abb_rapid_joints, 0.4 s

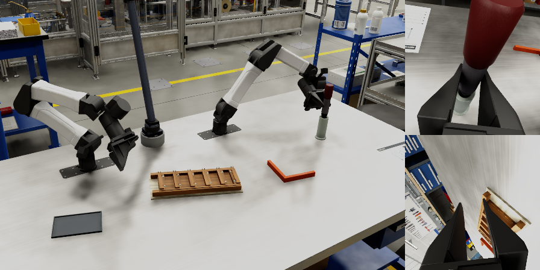R joints 46 -58 158 31 118 -59, 272 -242 107, 79 15 -59, -60 4 -80, 30. L joints -78 34 85 62 21 88, 318 660 161, 91 -21 -36, -23 -97 0, 29. Camera 1417 -640 873, -75 47 -48, 52 85 2
T_ROB_R: MoveAbsJ [45.9,-57.5,158.0,31.1,117.6,-59.0], vmax, fine, tool0;
T_ROB_R: g_MoveTo 29.6;
T_ROB_L: MoveAbsJ [-77.5,34.3,85.0,62.4,21.3,88.1], vmax, fine, tool0;
T_ROB_L: g_MoveTo 29.0;

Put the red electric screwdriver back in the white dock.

T_ROB_L: MoveAbsJ [-77.7,34.6,86.9,59.1,21.4,88.2], vmax, fine, tool0;
T_ROB_L: g_MoveTo 19.0;
